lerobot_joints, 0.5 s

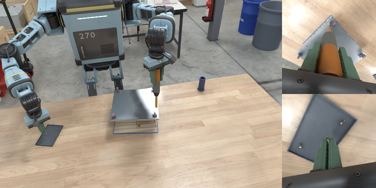R joints 88 42 -100 69 -94 66 2, 542 -344 49, -1 0 -100, 45 -89 0, 2. L joints 114 26 -94 53 -83 95 49, 623 260 340, 0 0 -100, 38 -93 0, 34. Torso joints 486. Base. Camera 1445 56 927, -77 12 -62, 18 98 -4
{"right_j1.pos": 87.9, "right_j2.pos": 42.0, "right_j3.pos": -99.7, "right_j4.pos": 68.7, "right_j5.pos": -94.4, "right_j6.pos": 66.2, "right_j7.pos": 2.0, "right_grip.pos": 2, "left_j1.pos": 114.4, "left_j2.pos": 26.2, "left_j3.pos": -94.3, "left_j4.pos": 53.3, "left_j5.pos": -83.1, "left_j6.pos": 95.1, "left_j7.pos": 49.2, "left_grip.pos": 31, "t1.pos": 486.5, "forward.pos": 0.0, "left.pos": 0.0, "turn_left.pos": 0.0}

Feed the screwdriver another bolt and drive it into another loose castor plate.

{"right_j1.pos": 87.8, "right_j2.pos": 44.1, "right_j3.pos": -99.4, "right_j4.pos": 74.0, "right_j5.pos": -94.1, "right_j6.pos": 63.6, "right_j7.pos": 0.9, "right_grip.pos": 0, "left_j1.pos": 114.6, "left_j2.pos": 26.6, "left_j3.pos": -93.2, "left_j4.pos": 56.2, "left_j5.pos": -81.4, "left_j6.pos": 95.8, "left_j7.pos": 52.0, "left_grip.pos": 1, "t1.pos": 487.0, "forward.pos": 0.1, "left.pos": 0.1, "turn_left.pos": 0.0}
